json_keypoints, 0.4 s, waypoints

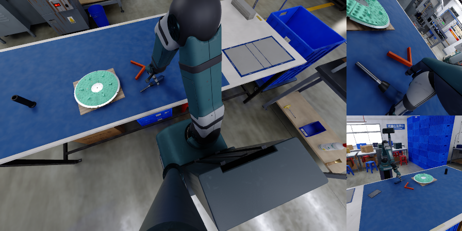R 530 114 68, 2 -7 -100, 95 31 -1, 70, tips 15 -12 123, 15 102 125, 6 43 74. Base. Camera -7 155 707, 34 -12 -93, -33 -95 0
{"arm": {"points": [527.9, 123.3, 187.7, 487.5, 100.3, 68.3, 572.7, 128.4, 67.8], "thumb": [15.0, -12.0, 123.1], "index": [15.3, 102.1, 124.9], "middle": [6.0, 43.3, 74.4]}, "base": [0.0, 0.0, 0.000]}

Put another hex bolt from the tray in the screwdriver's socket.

{"arm": {"points": [555.9, 74.9, 191.9, 516.1, 60.1, 73.8, 588.6, 74.3, 70.7], "thumb": [15.2, -0.6, 124.2], "index": [15.3, 97.2, 124.9], "middle": [6.0, 43.2, 74.3]}}
